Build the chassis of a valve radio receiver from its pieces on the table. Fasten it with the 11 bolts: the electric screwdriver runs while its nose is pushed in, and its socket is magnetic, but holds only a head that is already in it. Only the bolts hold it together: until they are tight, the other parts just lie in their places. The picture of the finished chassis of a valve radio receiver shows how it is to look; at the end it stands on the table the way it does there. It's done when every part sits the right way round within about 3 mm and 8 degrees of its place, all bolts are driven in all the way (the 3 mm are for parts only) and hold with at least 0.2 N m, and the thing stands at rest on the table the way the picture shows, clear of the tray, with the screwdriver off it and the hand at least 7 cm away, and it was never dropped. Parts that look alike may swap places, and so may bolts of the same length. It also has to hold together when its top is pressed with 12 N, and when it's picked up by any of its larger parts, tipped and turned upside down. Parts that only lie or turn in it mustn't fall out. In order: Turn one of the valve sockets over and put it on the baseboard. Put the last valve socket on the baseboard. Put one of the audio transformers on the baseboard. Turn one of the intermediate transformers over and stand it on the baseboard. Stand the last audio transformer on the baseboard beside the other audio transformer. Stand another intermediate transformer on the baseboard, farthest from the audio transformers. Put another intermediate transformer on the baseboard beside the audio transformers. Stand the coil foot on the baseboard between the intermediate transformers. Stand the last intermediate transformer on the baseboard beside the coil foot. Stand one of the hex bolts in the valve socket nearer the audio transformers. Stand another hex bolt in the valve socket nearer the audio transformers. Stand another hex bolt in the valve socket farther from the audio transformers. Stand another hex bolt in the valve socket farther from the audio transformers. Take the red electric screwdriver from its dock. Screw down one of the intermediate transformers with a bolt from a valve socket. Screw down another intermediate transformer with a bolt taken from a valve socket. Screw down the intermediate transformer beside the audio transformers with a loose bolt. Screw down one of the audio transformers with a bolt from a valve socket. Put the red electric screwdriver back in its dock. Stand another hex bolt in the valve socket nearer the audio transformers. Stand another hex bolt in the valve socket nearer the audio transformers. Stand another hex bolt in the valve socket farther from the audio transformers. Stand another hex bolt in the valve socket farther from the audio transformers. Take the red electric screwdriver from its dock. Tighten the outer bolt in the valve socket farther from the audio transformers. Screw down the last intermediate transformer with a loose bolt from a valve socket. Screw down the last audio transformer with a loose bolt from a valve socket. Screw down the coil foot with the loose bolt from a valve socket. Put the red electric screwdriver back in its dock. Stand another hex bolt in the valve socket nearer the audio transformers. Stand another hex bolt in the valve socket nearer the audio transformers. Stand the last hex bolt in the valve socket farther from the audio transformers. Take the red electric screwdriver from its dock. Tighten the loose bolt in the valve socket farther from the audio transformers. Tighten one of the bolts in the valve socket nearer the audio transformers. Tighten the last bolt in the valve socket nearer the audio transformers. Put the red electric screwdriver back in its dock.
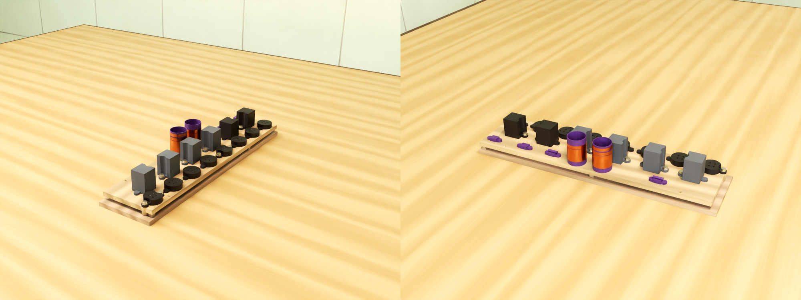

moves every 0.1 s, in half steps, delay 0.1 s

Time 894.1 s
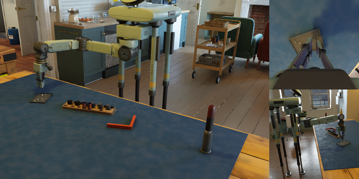C522 R351660656490600500540504591012e407608730

R496548501
R501544502
R501534502
R500522500
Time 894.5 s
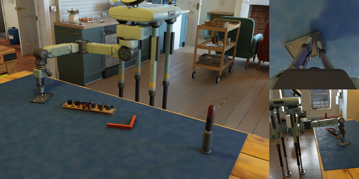C522 R350670656490600501542503591012e407613730

R500508500
hold
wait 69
R500502500
R500508500500498500500
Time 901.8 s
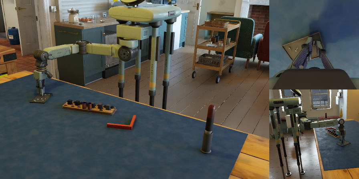C522 R350672656490600501542503591012e407614731

R500512500500496500500
R498512501
R498508501500498500500
R500504500
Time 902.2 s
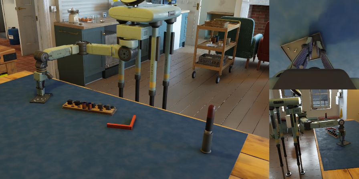C522 R350674656490600501540503592012e407615731

hold
R500502500
R500504500
R502504499
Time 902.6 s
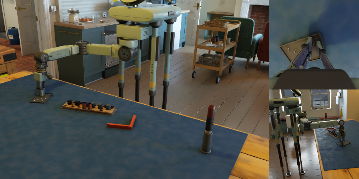C522 R350674656490600501540503592012e407615731

hold
hold
R500504500500500500494
hold
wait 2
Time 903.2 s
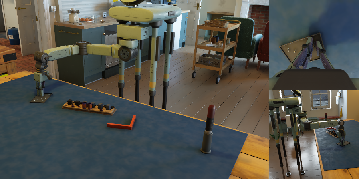C522 R350675656490599500540504592007e407615731

hold
hold
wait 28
R500500500
R502486501
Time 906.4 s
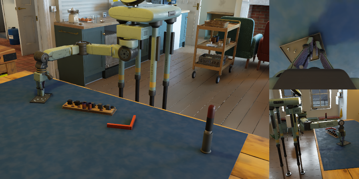C522 R350675656490599500540504592006e407615731

R502466501
R504440501
R511426496500504500500
R533434477498518499500
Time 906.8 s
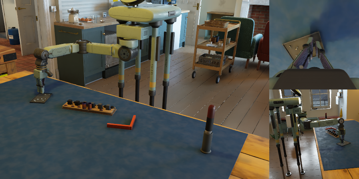C522 R351668657490599500540504592006e407612731

R554452458497532497500
R570474447497540497500
R579488443497544497500e492500480
R584496439497546497500
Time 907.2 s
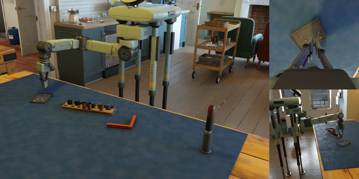C522 R361657649491600500558505581006e407606729

R587498436497548497500
R586502434496548495500
R585500434496546495500
R586500440497546497500
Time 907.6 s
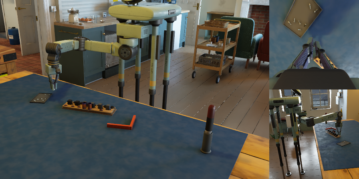C522 R380656635493600501582505556006e405606722

R587500442497548497500
R585500443497548497500
R585498443496548495500
R585498443496546495500
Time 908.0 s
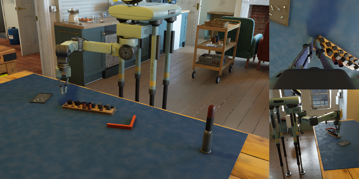C522 R401656621496600500598504520006e402605709

R582498446499546496500
R581500444499546496500
R582500439499548496500
R582502441499548496500
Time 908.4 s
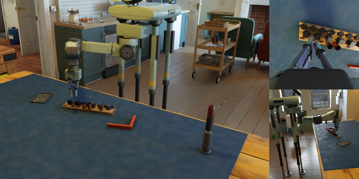C522 R419656608498600500599502485006e402603694

R586502440499548496500
R584500441499546496500
R584496441499546496500
R582498441499546496500
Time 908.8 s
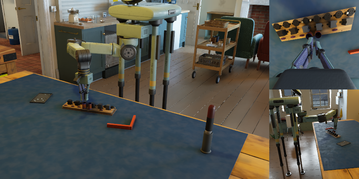C522 R435656596500600500589500455006e404601681

R586500438499548496500
R586500440499548496500e532500421
R585498443501548496500
R584498441501546496500
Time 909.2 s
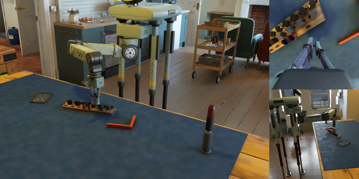C522 R454656583503600499568498427006e409600663

R587498436501546496500
R586500438501546498500
R586500438501546498500
R582500439501546496500
